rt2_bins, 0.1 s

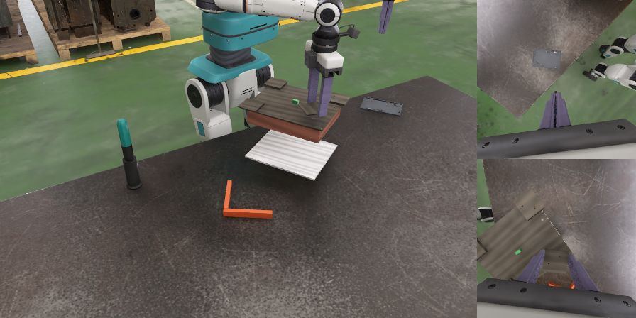R 597 -198 233, 0 0 -100, 91 -41 0, 58. L 399 391 261, 0 0 -100, -76 -65 0, 2. Base. Camera 1239 -1021 802, -62 52 -59, 64 76 0

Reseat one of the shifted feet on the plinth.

0 130 127 128 128 128 149 158 128 128 128 128 128 128 255 128 128 128
